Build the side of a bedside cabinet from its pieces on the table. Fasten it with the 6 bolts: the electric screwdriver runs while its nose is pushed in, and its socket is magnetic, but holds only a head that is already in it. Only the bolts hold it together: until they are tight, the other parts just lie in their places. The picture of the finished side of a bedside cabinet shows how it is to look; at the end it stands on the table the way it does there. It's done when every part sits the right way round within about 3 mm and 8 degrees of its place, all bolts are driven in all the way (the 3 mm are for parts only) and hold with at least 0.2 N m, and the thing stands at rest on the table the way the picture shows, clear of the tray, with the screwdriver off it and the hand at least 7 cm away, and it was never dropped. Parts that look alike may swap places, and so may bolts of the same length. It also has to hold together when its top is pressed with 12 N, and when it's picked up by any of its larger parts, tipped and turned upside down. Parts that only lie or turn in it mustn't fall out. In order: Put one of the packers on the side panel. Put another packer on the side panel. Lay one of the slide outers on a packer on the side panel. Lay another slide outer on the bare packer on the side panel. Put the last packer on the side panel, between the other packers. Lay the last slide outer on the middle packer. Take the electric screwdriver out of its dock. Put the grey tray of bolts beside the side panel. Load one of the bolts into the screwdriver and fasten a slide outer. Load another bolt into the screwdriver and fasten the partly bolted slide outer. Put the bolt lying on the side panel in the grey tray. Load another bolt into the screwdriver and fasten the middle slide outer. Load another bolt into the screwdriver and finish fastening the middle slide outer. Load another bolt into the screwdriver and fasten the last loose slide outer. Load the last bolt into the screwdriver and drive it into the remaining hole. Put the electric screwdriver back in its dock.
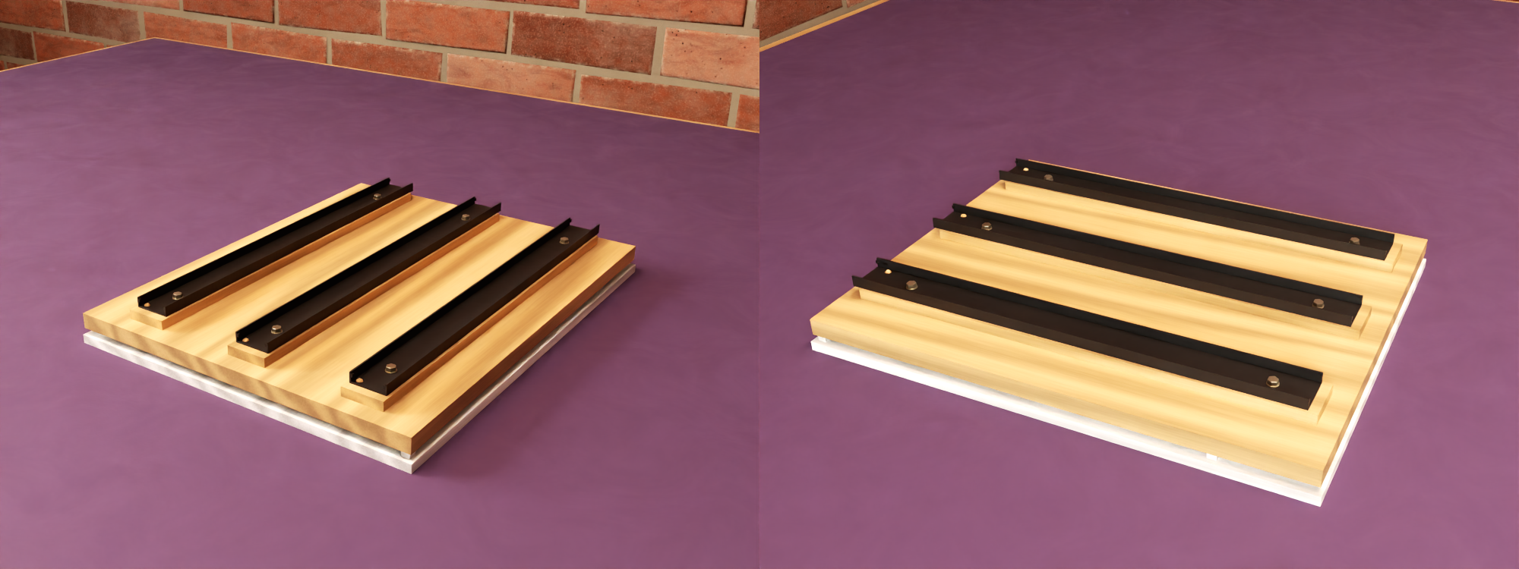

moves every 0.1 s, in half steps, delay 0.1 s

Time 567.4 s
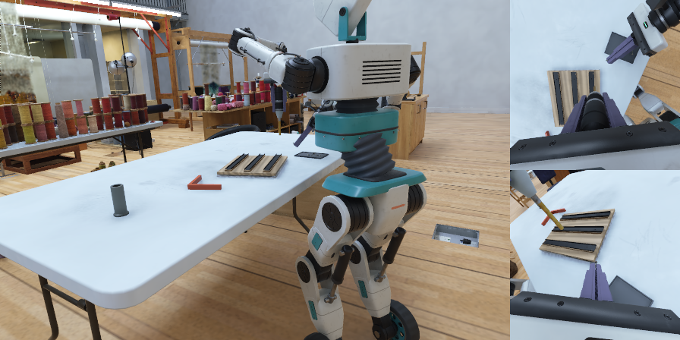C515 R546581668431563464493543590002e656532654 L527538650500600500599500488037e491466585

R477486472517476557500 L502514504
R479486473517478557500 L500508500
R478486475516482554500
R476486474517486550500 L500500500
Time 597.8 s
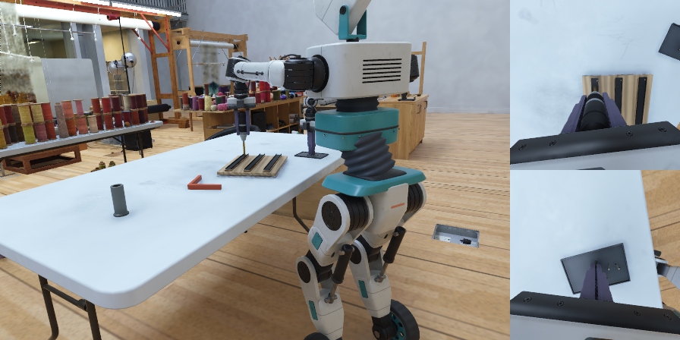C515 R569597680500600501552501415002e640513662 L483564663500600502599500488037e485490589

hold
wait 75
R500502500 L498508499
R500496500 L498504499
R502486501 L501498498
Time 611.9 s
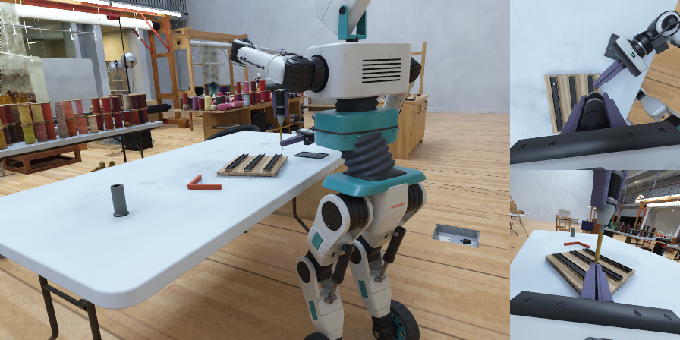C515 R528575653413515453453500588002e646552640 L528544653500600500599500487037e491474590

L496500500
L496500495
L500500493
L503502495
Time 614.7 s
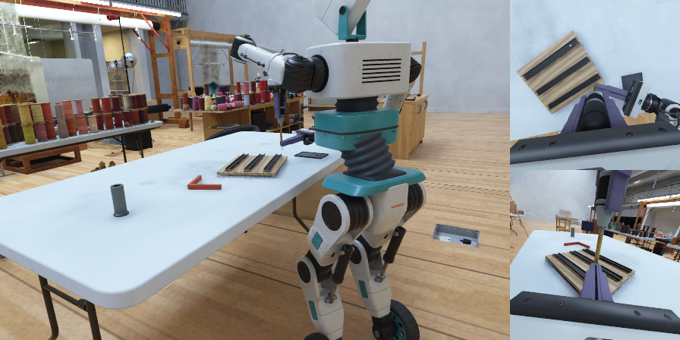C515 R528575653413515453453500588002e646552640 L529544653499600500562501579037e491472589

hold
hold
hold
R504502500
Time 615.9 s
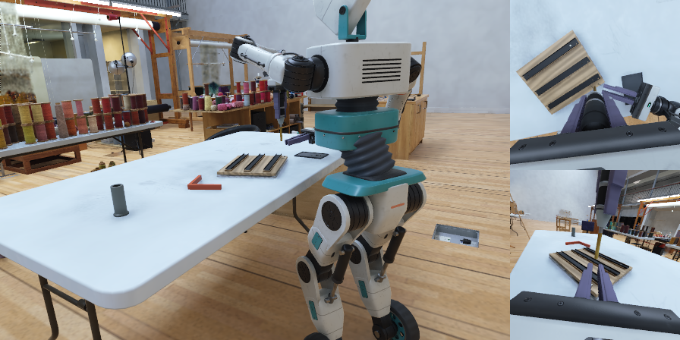C515 R536575657413514453453500588013e651551640 L529544653499600500562501579037e491472589

hold
hold
hold
hold
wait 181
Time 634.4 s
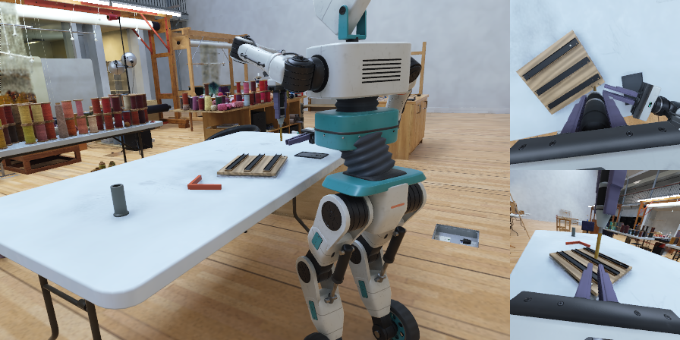C515 R536575657413514453453500588013e651551640 L529544653499600500562501579037e491472589

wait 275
L499496497
R500500500501500494500 L495494490
R498504499504500486500 L488492477
R498506496510500476500 L478488459
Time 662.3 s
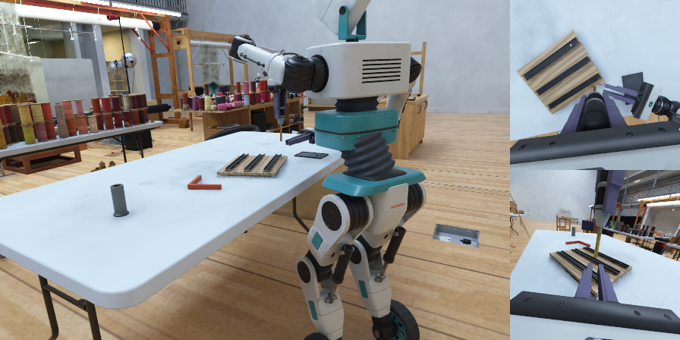C515 R536575657413516453453501588013e651551641 L529544652499600500562501579037e490471588

R497510493513500466500 L469486444
R496510495516502458500 L460482431
R496512495519504453503 L456480422e446482430
R498510496520504451500 L454480418
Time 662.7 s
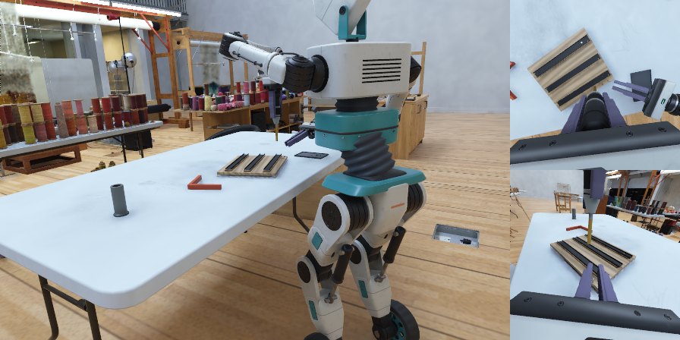C515 R535577656420541456454504589013e653543647 L522542640499600501562500579037e481469578

R499510497520504451500 L455480419
R501510498521504450500 L462482428
R500506500521504450494 L468484441
R502506501520506451500 L476488458
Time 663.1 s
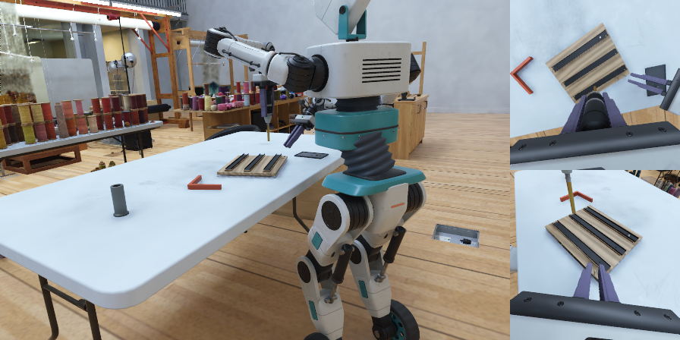C515 R535579656441574468458506591016e647530656 L513538623499600501562500579037e470467562

R503506499522506452500 L486492473
R503504499522506452500 L494496487
R504502500522506452500
R504500500521506457500
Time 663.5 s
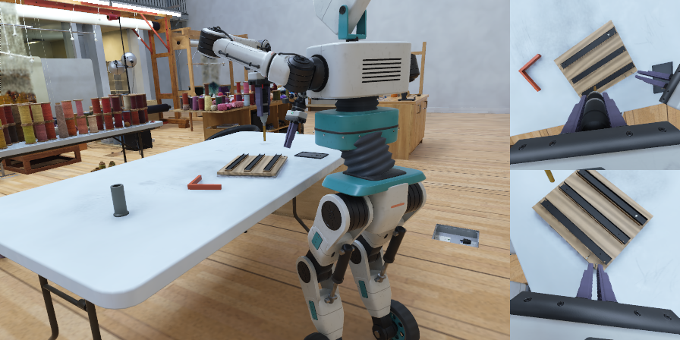C515 R535581656471594484465505593010e629518660 L509537616499600500562500579037e467468555

R503498499518506466500
R503498499512504477500
R501500498508500484500
R500500500504500493500
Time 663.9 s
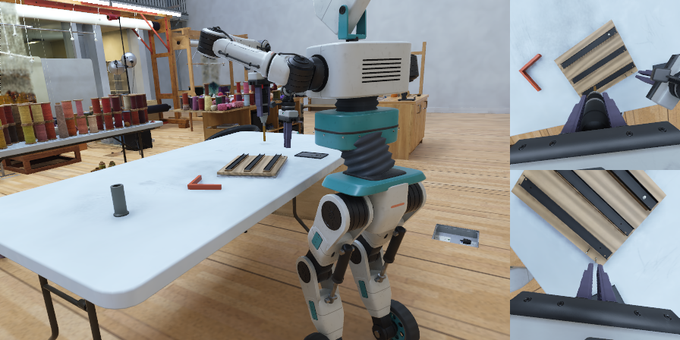C515 R536580656497600497469502595010e613512657 L509537616499600500562501579037e467468555

hold
hold
hold
hold
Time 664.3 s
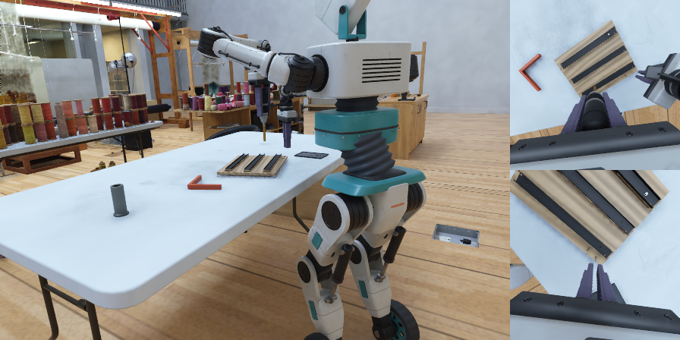C515 R536580656500600499470501595010e611511656 L509537616499600500562501579037e467468555

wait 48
R501502498
R501506498
R500512500
R499522502500498500500
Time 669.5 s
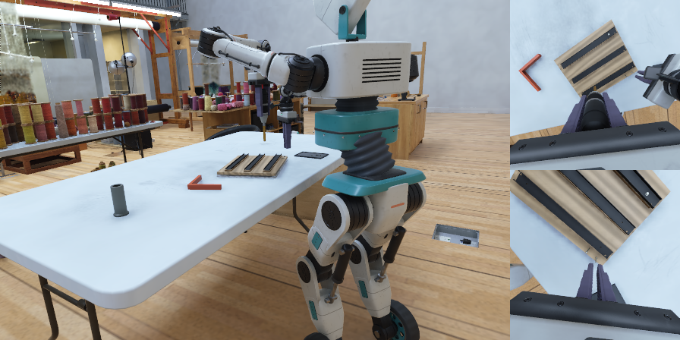C515 R536581656500600499470501595010e611511656 L509537616499600500562501579037e467468555

R500530500
R501534498500498500500
R500532500
R499526502
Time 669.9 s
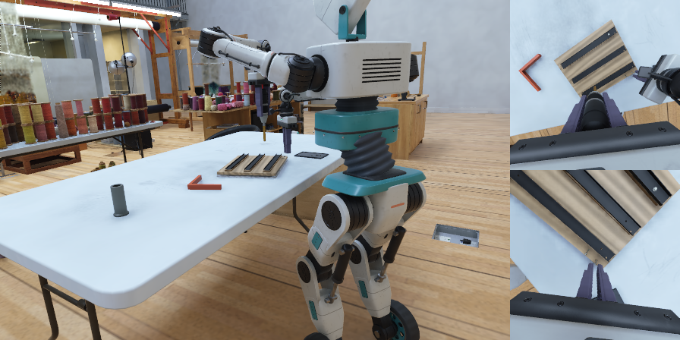C515 R536588656500600499468501595010e611514655 L509537616499600500562501579037e467468555

R500520500
R500514500
R500510500
hold
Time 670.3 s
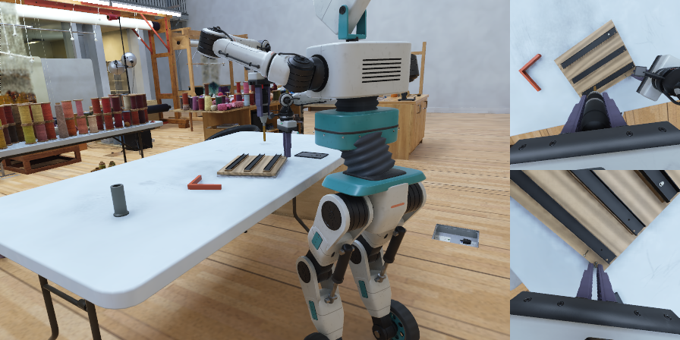C515 R536592656500600499468501595009e610516655 L509537616499600500562501579037e467468555

R500506500
R500506500500498500490
hold
hold
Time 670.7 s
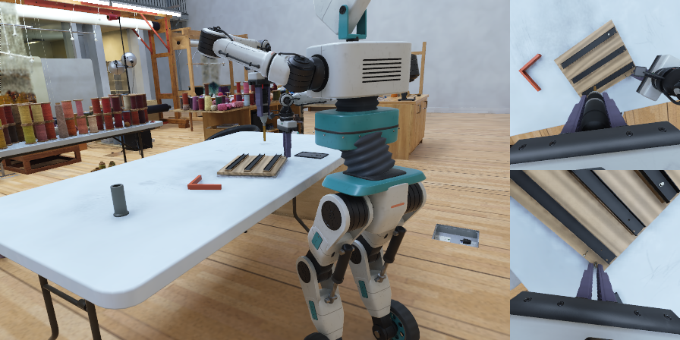C515 R536592656500600499467500594010e611516655 L509537616499600500562501579037e467468555

hold
hold
hold
hold
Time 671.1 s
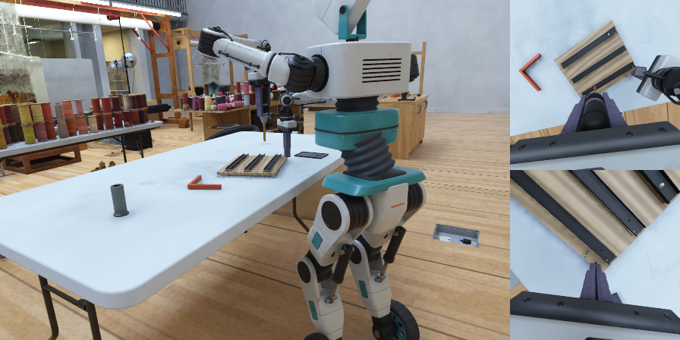C515 R536592656499600499467500594001e610516655 L509537616499600500562501579037e467468555

hold
hold
hold
hold
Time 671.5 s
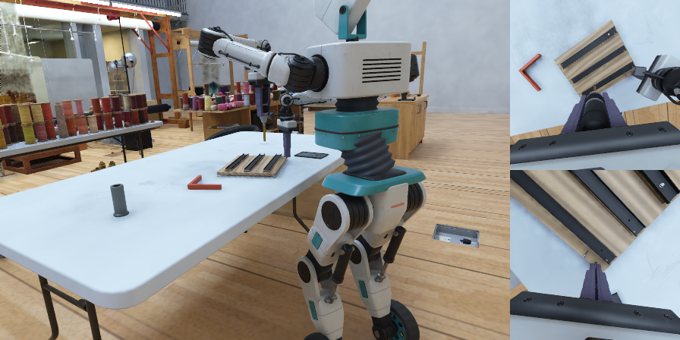C515 R536592656499600499467500594002e610516655 L509537616499600500562501579037e467468555

hold
hold
hold
hold
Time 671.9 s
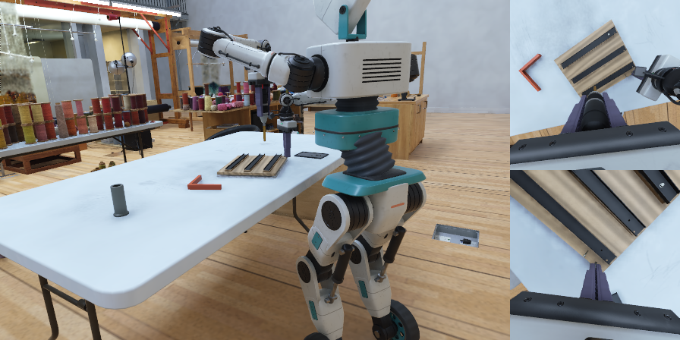C515 R536592656499600499467500594002e610516655 L509537616499600500562501579037e467468555

R501502498 L503496507500506500500
R501496498 L509496517500514500500
R501482498 L520496533500528500500
R502468501 L530494551500542500500
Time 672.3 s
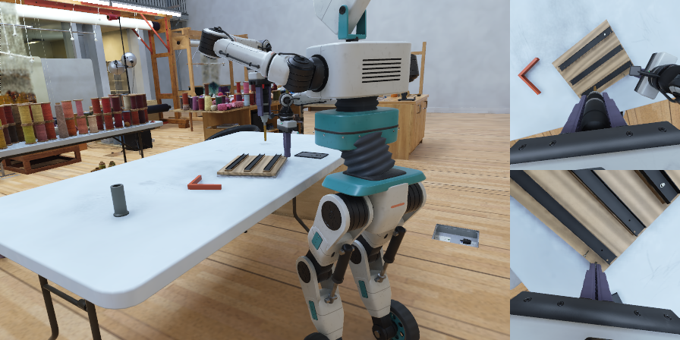C515 R536591656500600499467501594002e611516655 L510536619499600500568501573037e468468557

R501462503498500503500 L539494568500556500500e536498564
R501464503494500510500 L544494578503568499500
R502470501489498519500 L549494581503572499500
R500478500485496528500 L549494581503570499500
